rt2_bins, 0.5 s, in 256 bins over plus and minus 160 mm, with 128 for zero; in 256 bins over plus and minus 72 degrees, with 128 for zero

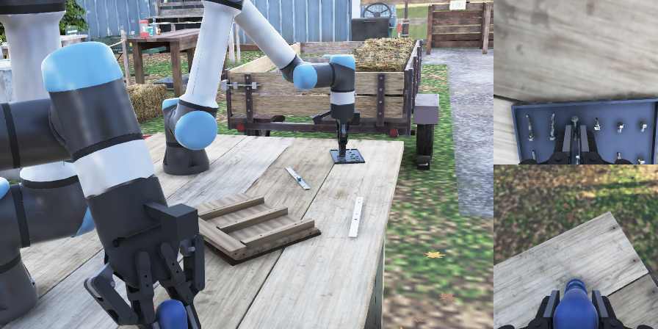R 563 -674 207, 38 -20 -91, -45 -89 0, 32. L 529 614 35, 0 -1 -100, -24 97 0, 6. Camera 804 -1100 524, -32 90 -30, 95 32 -5

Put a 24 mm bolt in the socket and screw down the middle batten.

0 128 128 128 128 128 128 189 126 127 124 128 127 129 232
